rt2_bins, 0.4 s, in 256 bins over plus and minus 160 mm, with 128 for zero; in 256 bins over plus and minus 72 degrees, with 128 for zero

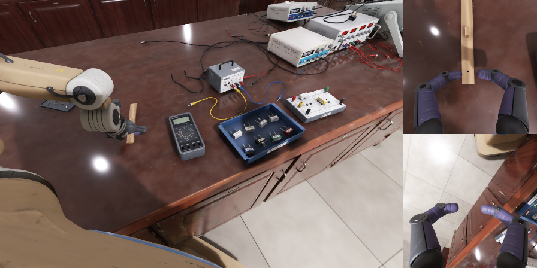R 414 -366 237, 0 0 -100, 17 99 0, 39, tips 0 -28 130, 0 27 131. L 344 463 19, 39 31 -87, 63 -77 1, 26, tips 0 21 130, 0 -21 130. Base. Head 28 50. Camera 97 37 524, 56 30 -77, 47 -88 0

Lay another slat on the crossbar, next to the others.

0 128 128 128 128 128 128 177 128 128 128 128 128 128 138 143 154 128 128 128 201 128 128 128 128 128 128 128 128 128 128 128
